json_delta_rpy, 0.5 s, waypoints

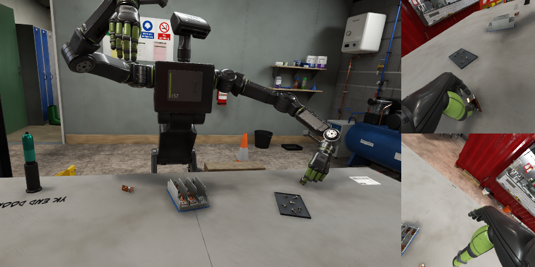R 515 -214 469, 0 0 -100, 100 0 0, 96, tips 15 -12 123, 21 106 124, 4 106 125, -13 107 122, -28 104 102. L 422 483 15, -20 -24 -95, -77 64 0, 13, tips 15 -27 124, 15 -67 126, 6 -43 74, -10 -40 66, -22 -39 59. Base. Camera 1237 -176 441, -94 22 -25, 21 98 6

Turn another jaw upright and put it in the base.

{"right": {"position": {"x": -0.2, "y": -0.2, "z": 0.1}, "rotation": {"roll": 0.1, "pitch": 0.0, "yaw": 0.0}}, "left": {"position": {"x": 0.0, "y": -0.1, "z": 0.3}, "rotation": {"roll": 0.0, "pitch": -0.1, "yaw": 0.0}, "grip": 0.03, "thumb": {"thumb_x": 0.1, "thumb_y": -6.8, "thumb_z": 0.0}, "index": {"index_x": 1.1, "index_y": 10.0, "index_z": 0.1}, "middle": {"middle_x": 0.4, "middle_y": -0.4, "middle_z": -0.4}, "ring": {"ring_x": 0.0, "ring_y": 0.1, "ring_z": 0.2}, "little": {"little_x": 0.1, "little_y": 0.0, "little_z": 0.1}}, "base": {"forward": -0.1, "left": 0.2, "turn_left": 0.0}}
